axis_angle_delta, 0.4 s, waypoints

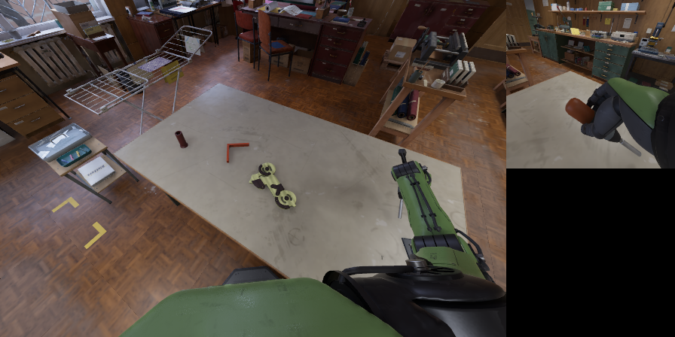R 460 -698 892, 42 -24 -88, -32 -94 11, 29, tips 15 24 124, 24 68 125, 6 68 125, -10 43 56. Base. Head -5 54. Camera 124 -8 1510, 59 -5 -81, -9 -100 0

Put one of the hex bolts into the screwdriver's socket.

position: 2.0 2.9 1.8; rotation: -0.28 -0.38 0.88 17.3; gripper: 1.4; thumb: 0.3 3.0 -1.0; index: -0.2 -1.5 -0.5; middle: -0.1 -1.5 -0.5; ring: 0.0 0.0 0.0
base: 0.0 0.0 0.0
